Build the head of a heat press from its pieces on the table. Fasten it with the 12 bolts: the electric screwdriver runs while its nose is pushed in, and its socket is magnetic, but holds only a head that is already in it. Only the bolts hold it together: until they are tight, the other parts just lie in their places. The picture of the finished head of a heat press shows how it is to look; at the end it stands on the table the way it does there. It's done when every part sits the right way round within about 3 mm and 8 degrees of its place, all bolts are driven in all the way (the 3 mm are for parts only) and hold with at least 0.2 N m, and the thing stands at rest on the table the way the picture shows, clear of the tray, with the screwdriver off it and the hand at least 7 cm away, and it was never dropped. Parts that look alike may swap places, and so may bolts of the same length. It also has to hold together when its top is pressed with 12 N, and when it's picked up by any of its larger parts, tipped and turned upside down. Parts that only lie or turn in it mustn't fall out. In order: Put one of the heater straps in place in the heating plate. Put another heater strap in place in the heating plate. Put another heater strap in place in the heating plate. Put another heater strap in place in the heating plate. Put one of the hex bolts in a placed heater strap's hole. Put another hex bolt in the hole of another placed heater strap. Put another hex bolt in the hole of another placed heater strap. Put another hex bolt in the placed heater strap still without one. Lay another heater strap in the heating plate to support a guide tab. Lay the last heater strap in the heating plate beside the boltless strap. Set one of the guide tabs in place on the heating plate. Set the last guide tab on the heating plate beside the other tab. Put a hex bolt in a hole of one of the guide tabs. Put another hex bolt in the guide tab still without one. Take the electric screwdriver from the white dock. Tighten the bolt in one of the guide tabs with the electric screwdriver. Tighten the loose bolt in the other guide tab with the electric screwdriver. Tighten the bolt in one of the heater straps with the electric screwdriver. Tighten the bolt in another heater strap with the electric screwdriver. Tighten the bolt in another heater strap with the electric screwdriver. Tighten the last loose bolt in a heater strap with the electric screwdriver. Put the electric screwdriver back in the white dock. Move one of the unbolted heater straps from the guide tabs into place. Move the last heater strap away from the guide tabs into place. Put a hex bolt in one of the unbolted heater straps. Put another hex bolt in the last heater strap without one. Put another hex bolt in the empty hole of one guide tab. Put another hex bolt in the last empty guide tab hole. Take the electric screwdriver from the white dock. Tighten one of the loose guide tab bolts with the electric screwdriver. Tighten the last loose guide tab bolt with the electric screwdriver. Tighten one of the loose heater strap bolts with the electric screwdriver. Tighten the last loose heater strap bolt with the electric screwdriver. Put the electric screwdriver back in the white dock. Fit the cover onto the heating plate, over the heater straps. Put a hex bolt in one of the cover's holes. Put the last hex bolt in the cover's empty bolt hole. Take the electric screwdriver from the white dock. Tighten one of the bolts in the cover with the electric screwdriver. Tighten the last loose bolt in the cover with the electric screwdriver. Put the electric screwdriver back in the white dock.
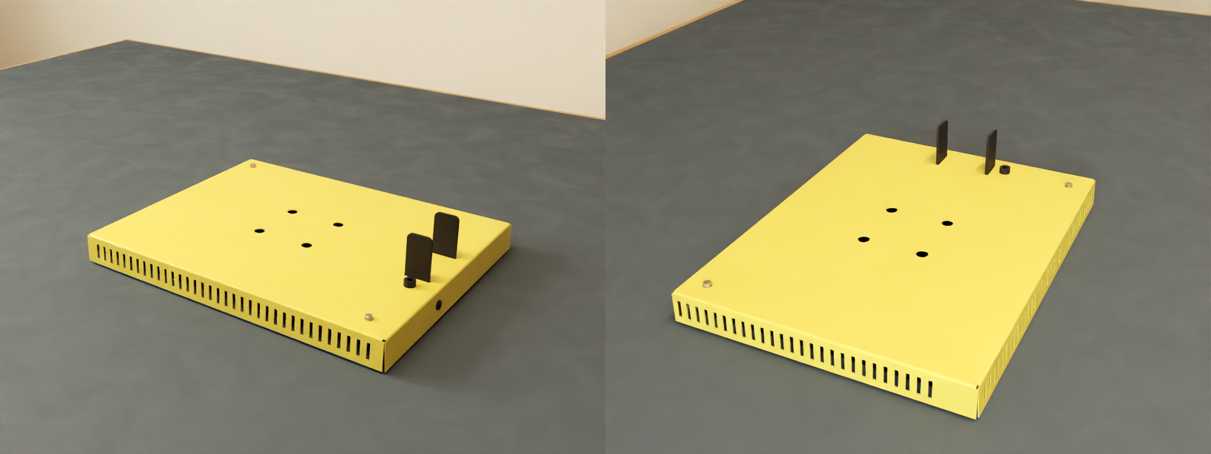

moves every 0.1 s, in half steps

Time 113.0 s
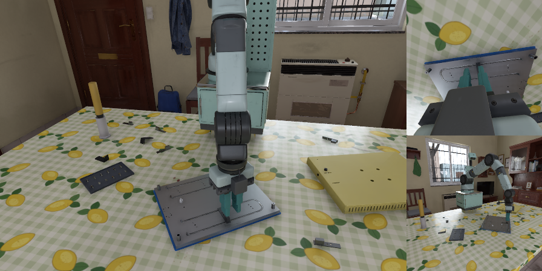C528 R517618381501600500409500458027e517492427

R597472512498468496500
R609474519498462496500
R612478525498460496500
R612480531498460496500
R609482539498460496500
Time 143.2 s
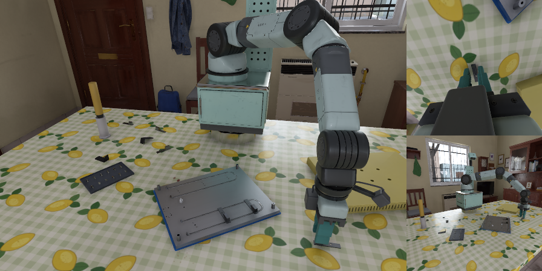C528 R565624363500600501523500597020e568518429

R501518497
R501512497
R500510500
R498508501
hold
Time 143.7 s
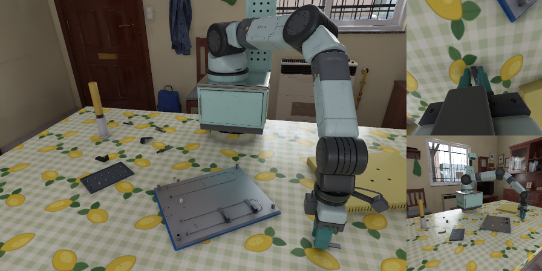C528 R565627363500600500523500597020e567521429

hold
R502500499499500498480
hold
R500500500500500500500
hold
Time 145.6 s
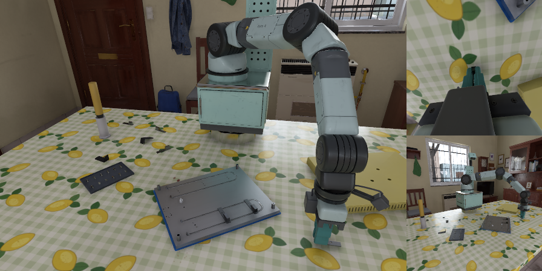C528 R565625363500600500522500597007e567520429

R479468507500486500500
R456458515500470500500
R436452524500456500500e474432505
R416448533500440500500
R404452540500430500500
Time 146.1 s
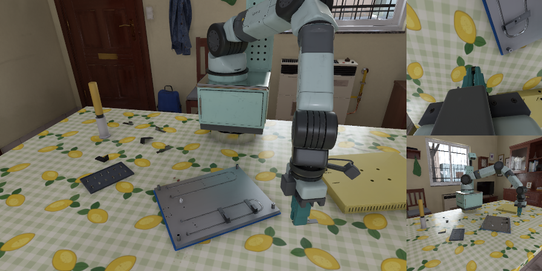C528 R553615367501600499492501600007e562505430

R401462548503424501500
R403472554503424501500
R408482558501422502500
R413486560500424500500
R416490563500424500500
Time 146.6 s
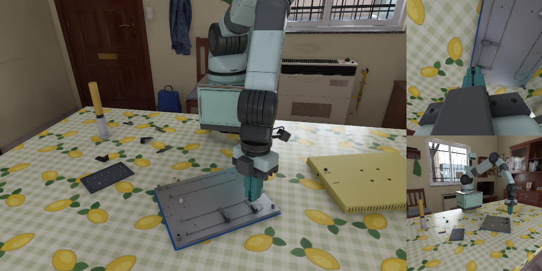C528 R527608383500600499427501568007e542487432

R419492564502424499500
R425496568501422502500
R432502569501424502500
R438512571500424500500
R437522576502424499500
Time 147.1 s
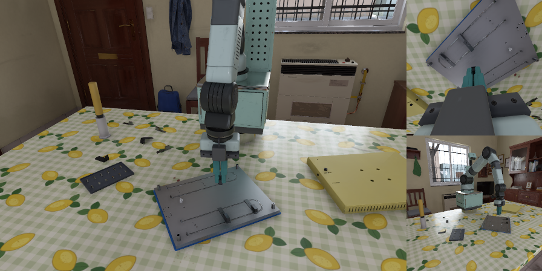C528 R509609400501600499400501507007e521478435

R445530573502430499500
R454536564500438500500
R466540548500452500500
R480540533500468500500
R490534517501484502500
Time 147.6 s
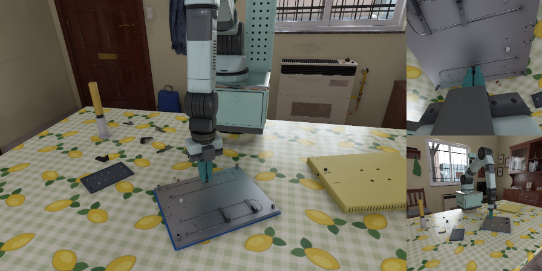C528 R500619413501600500407501464007e505481435

R496524506501494502500
R498516501
R500510500
R500506500
hold
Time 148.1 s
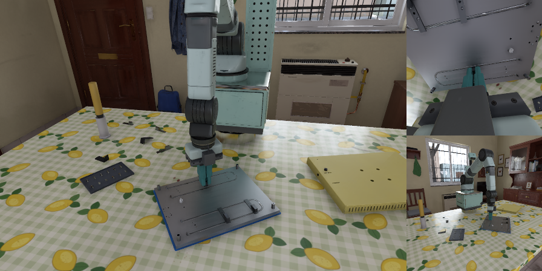C528 R499622414500600500407500463007e505484433

hold
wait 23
R500504500
R500508500
R503510501
R503508501497500499500
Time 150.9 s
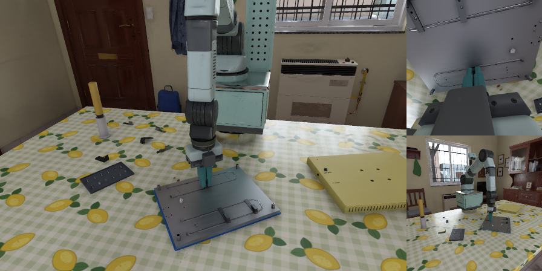C528 R499623414500600500407500463007e505485432

R500506500
R498504501500500500500
R500504500
R500504500
hold
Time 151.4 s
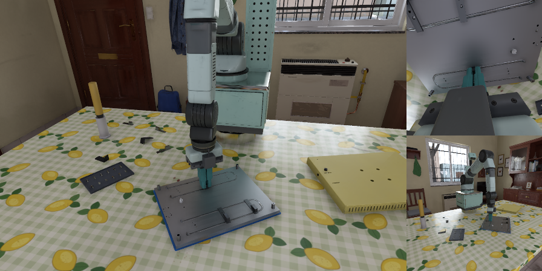C528 R499624414500600500407500463007e504486432

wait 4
R500502500500500500515
R500500500500500500508
hold
hold
hold
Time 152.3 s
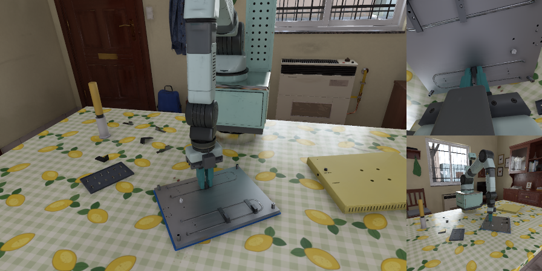C528 R499624414500600500407500463015e504486432

hold
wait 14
R500496500
R500492500
R498486501
R495478504500498500500
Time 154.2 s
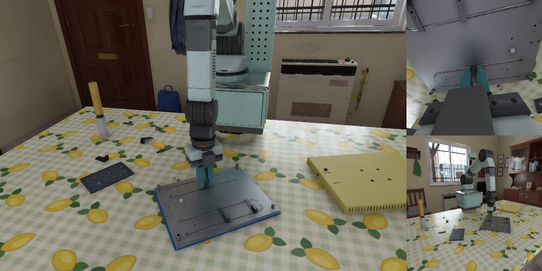C528 R499623414500600500407500463015e504485433

R487468510500490500500
R476462519500480500505
R456456535500466500500
R442456552500452500500
R429462566500440500500
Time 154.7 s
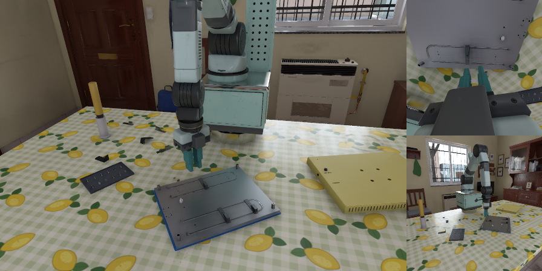C528 R489612422500600499421500439020e497476442

R422468576500432500500
R425478582500428500500
R432488585500430500500
R440494588501430502500
R445498592501428502500
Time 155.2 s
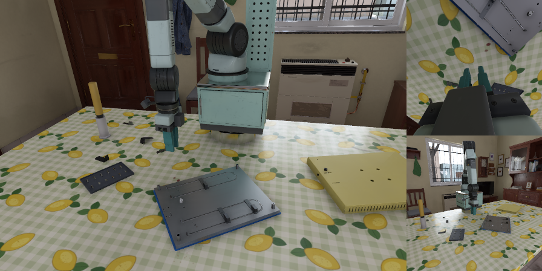C528 R472608444500600499473499404020e480470459

R456502589500430500500
R462508591502430499500
R469516593502430499500
R476526589501430502500
R485536579500438500500e497540449
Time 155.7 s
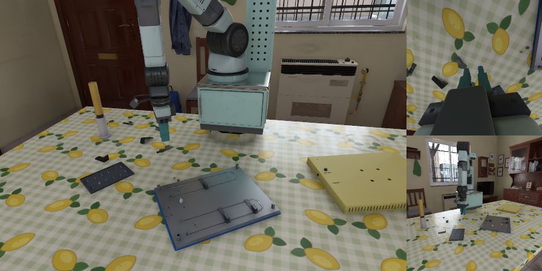C528 R464612467500600500534500406020e471471465

R491540568500448500500e495552439
R493538549501464502500
R497530528501478502500
R498526514
R498520505
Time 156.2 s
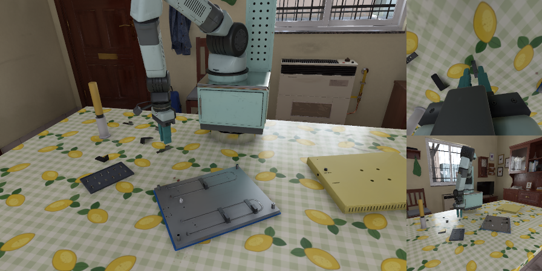C528 R462621476500600500555500416020e470483453

R501514502
R500508500
hold
hold
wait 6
R500504500
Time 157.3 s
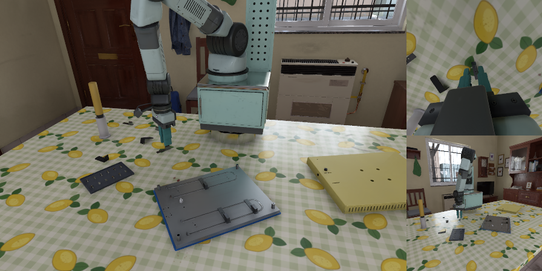C528 R462622476500600500555500416020e469486451

R500510500
R503518501
R503522501
R503520501
R500514500
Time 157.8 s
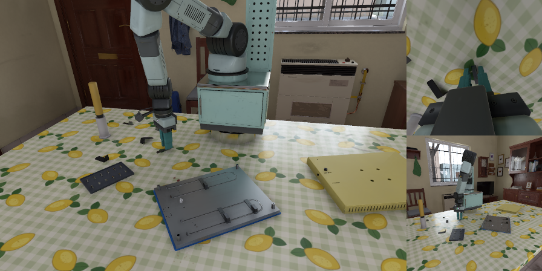C528 R463627477500600500555500416020e469491448

R500508500
hold
R500502500
hold
R500500500500498500480
hold
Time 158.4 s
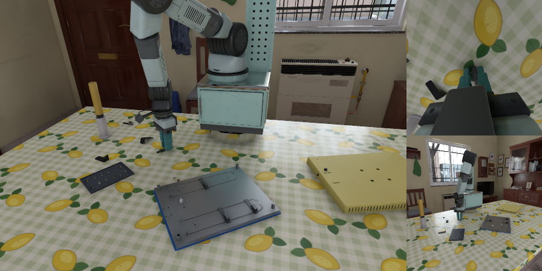C528 R463627476500600500555500417016e469493447

R500500500500500500500
hold
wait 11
R501498502
R501494502
R500490500
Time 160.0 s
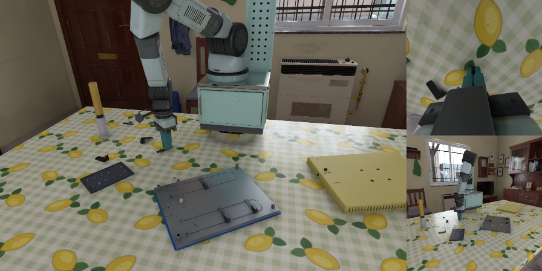C528 R463627477500600500555500416007e469492447

R501484497500502500500
R501472488500508500500
R507464475500518500500
R513454455500532500500
R522450436500546500500
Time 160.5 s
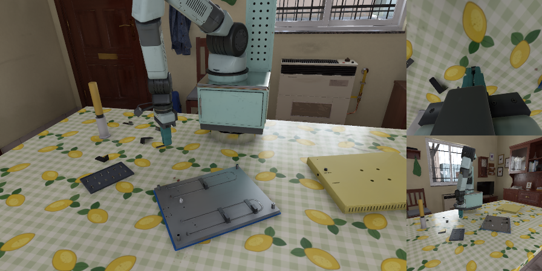C528 R464621473500600500547500412007e472481453

R533450417500558500500
R544456406500566500500
R554466404499572498500
R561480412499572498500
R569488415499572498500
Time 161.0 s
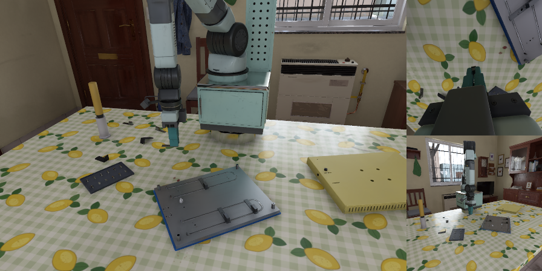C528 R476609449500600500487500401007e482470457

R577492418500570500500
R586496423500570500500
R595502427500570500500
R601514436499570498500
R602524444499568498500
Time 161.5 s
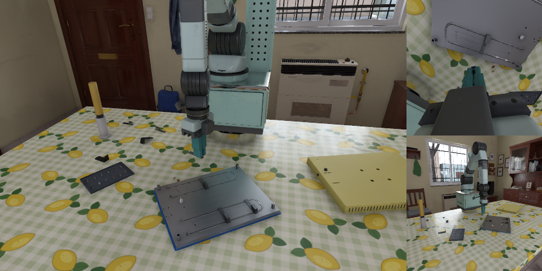C528 R496609432500600500436500423007e502470445

R599534456500564500500
R586540466498554501500
R563542479498538501500
R536538488500524500500
R516530493
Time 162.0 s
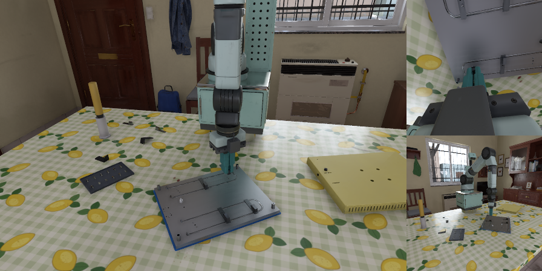C528 R516618423500600500409500460007e519479434

R507522497
R500514500499500498500
R499510498
R499504498
hold
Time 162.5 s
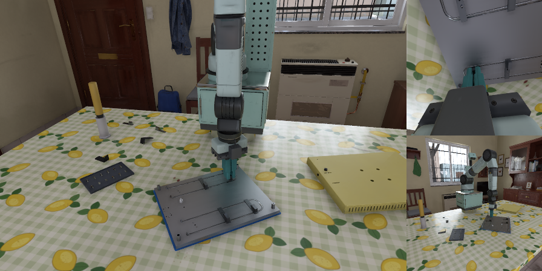C528 R518623422501600500407501463007e518483432

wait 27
R500502500
R500504500501500502500
R500506500
R500508500
R500508500
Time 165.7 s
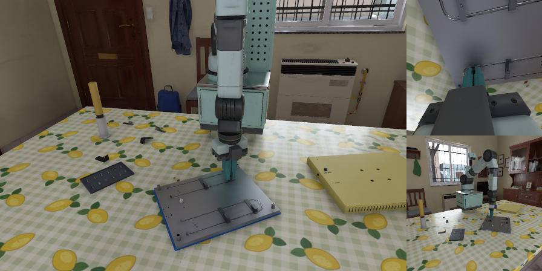C528 R518624422500600500407500463007e519484431

R502506499
R502504499
R500504500
hold
hold
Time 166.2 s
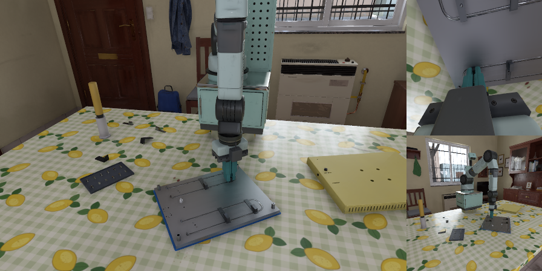C528 R518625422500600500407500463007e519485431

hold
hold
hold
hold
R500502500500500500514
R500502500500500500508
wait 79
R500498500
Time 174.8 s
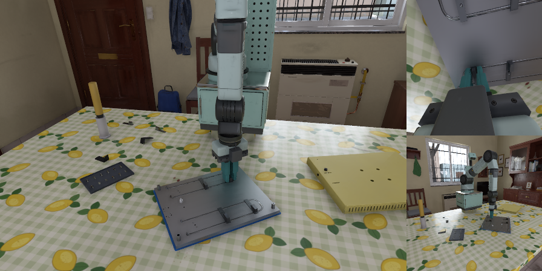C528 R518625422500600500407500463015e519485430

R500496500
R500490500
R498484501
R495476498500504500500
R485470496500514500500
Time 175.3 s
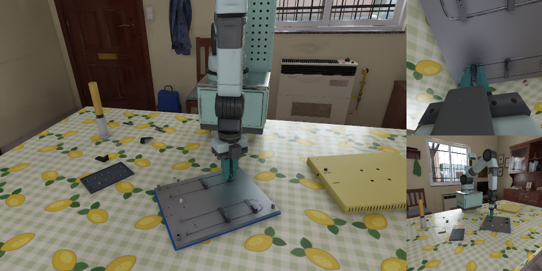C528 R518622422500600500407500463015e519482432

R468464492502530499511
R448462490504548498500
R429464488505566496500
R415468485505582496500e458484519
R405476487507590495500
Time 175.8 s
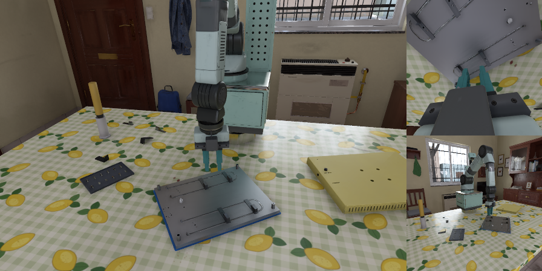C528 R503613419503600502401503510026e510475438

R405484492507592497500
R398490501507594497500
R398494508507592497500
R391496515507592497500
R390500518507592497500
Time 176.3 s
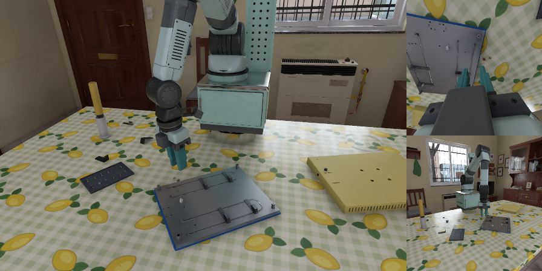C528 R478610419509599504439502579026e500478439

R389504525509594496500
R389510531509594496500
R393514539511592495500
R393522545511592495500
R401528548511588495500
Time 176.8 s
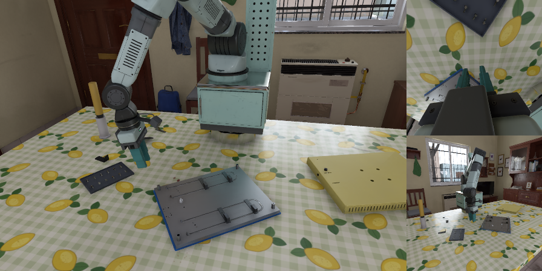C528 R453612427516599503510496599026e485487439

R413532550509578496500
R433532541507560497500
R452530530505542498500
R472526517502526499500
R488522507
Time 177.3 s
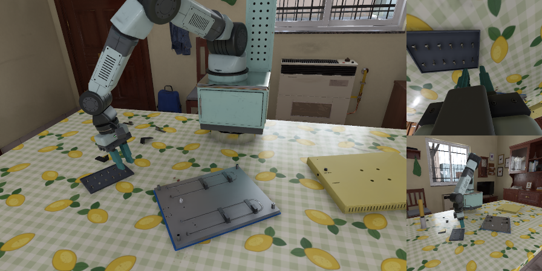C528 R434620437520598499562488578026e473498440

R498518501501502502500
R500512500
hold
R500502500
hold
hold
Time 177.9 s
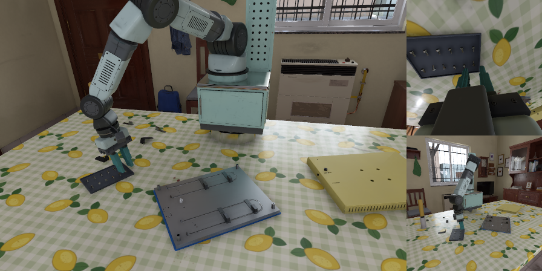C528 R434623437520598499563488577026e472500440

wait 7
R500500500500500500488
R500502500500502500500
R500506500500504500500
R503512501500508500500e500510496
R503514501500508500500
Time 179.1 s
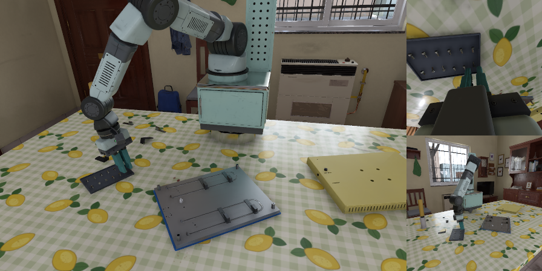C528 R434625437520598499565488575014e472501439

R503514501500506500500
R502512499
R502510499
R500508500
R500506500
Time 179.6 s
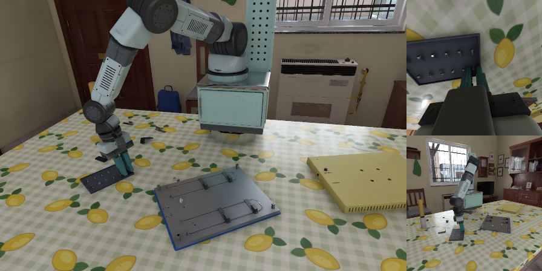C528 R434627437520598498567488573014e471503439

R500504500
R500504500500500500486
hold
hold
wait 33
R500500500
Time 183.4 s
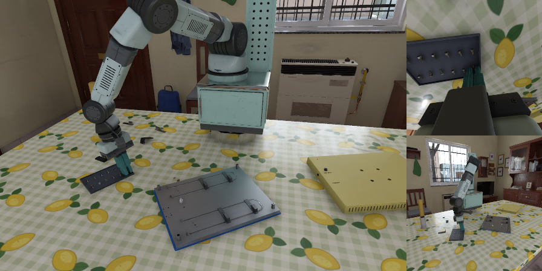C528 R434627437520598498567488573006e471503439

R500496500
R502488499
R509480496495500502500
R520472487485498506500
R536462473470496511500
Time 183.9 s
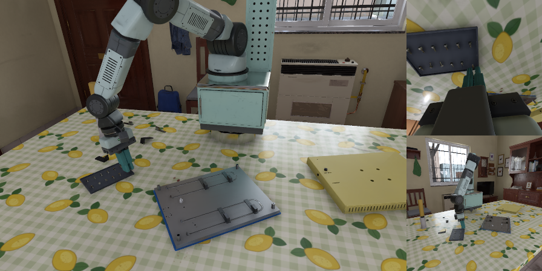C528 R437623435517598491566495575006e472498441

R547456464461494515500
R553458466459492516500
R553464472462492513500
R552468475463492510500
R562468472457492510500e491480530
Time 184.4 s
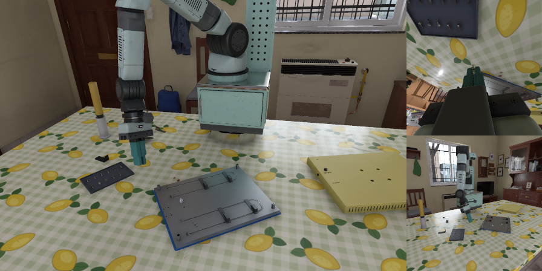C528 R450613427507591459561529574006e465481461

R571468468448490512500
R576470469453488512500
R578476474467486506500
R588484481490482498500
R591490493516478493500
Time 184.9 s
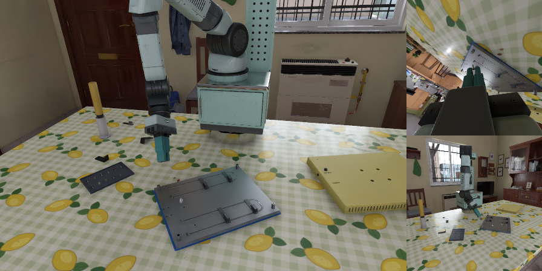C528 R471607421510578438550550571006e469480457

R589494504537476490500
R589498513550476489500e542456510
R578498518549478492500
R562498516539482494500e509484511
R550500513530484493500e528492485
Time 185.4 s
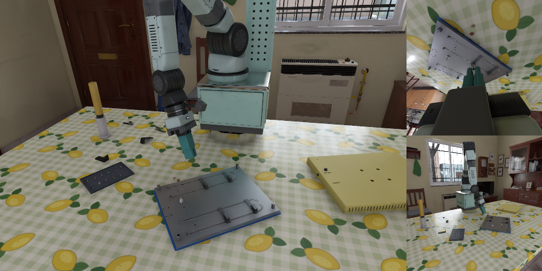C528 R491606424525593472538517591006e478472458

R552500514526484489500
R565500517518482477500e538506463
R579500524509480461500
R584502526497480444500
R586504526487480431500
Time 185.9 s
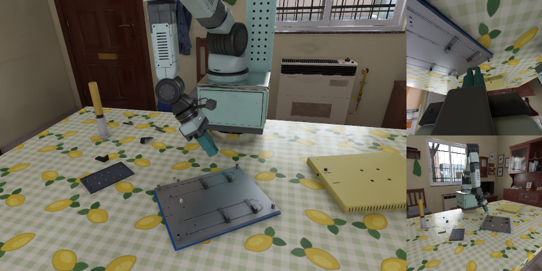C528 R509606429556582487523500597006e481476451

R583508525485482426500
R577512525487484425500
R567518527490486432500
R551524526493490444500
R534526518496492460500
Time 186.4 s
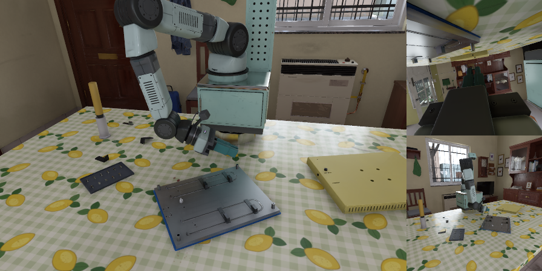C528 R526610436592537490511500599006e460505448

R517526510498494477500
R506522504
R500518500
R499510498
R499506498
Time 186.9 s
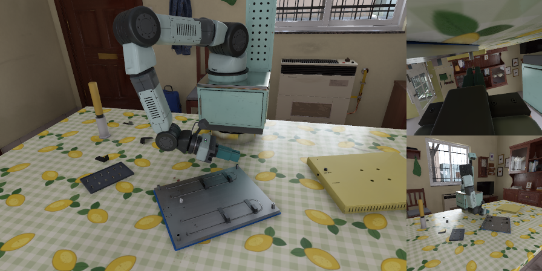C528 R527615436595531492509500600006e457516446

hold
hold
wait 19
R500504500
R501506502
R501510502
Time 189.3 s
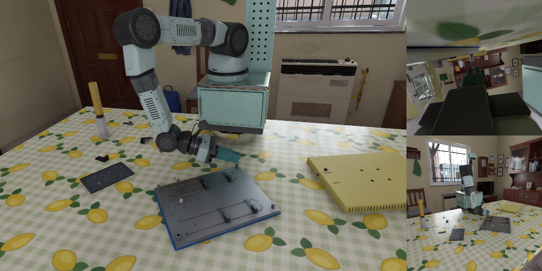C528 R527616437595531492509500600006e457517446

R502512499
R502512499
R502508499
R500506500
R500506500
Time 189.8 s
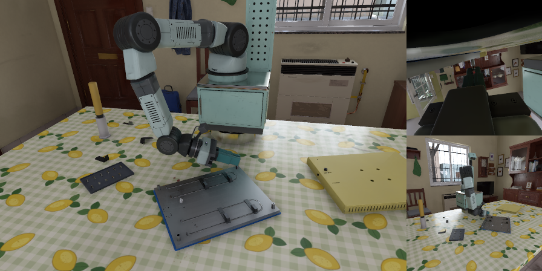C528 R527618436595531492509500600006e457520446

hold
hold
R500500500
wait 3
R500500500500500500515
R500500500500500500507
hold
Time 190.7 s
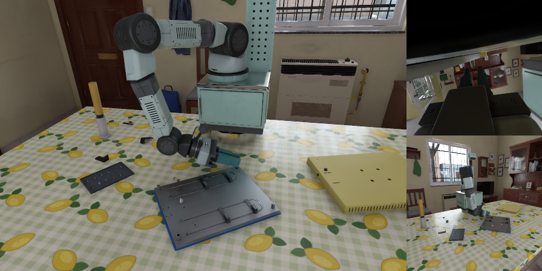C528 R527618436595531492509500600017e457520446

hold
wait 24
R500498500
R500494500
R500490500
R500486500
